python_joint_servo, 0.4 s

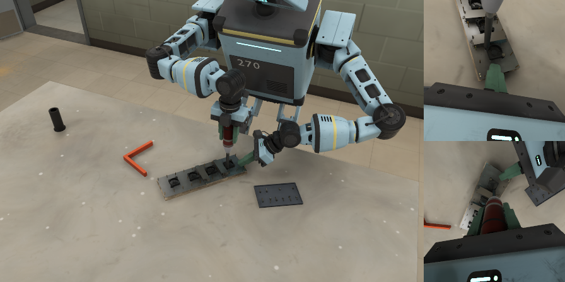R joints 114 9 -83 89 -94 97 -102, 485 18 166, 1 -1 -100, -2 100 -1, 37. L joints 85 48 -87 119 -124 33 5, 443 57 30, 27 -70 -67, -94 -35 -1, 0. Torso joints 389. Base. Camera 1352 357 921, -70 -32 -64, -42 91 0
right.servo_j([1.994, 0.164, -1.442, 1.561, -1.645, 1.689, -1.773])
right.gripper.move(0.037)
left.servo_j([1.477, 0.845, -1.513, 2.075, -2.170, 0.583, 0.092])
left.gripper.move(0.000)
torso.move(0.389)
base.move(0.000, 0.000, 0.000)

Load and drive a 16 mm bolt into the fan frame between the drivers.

right.servo_j([1.992, 0.165, -1.444, 1.559, -1.647, 1.686, -1.776])
right.gripper.move(0.027)
left.servo_j([1.476, 0.841, -1.518, 2.067, -2.169, 0.588, 0.090])
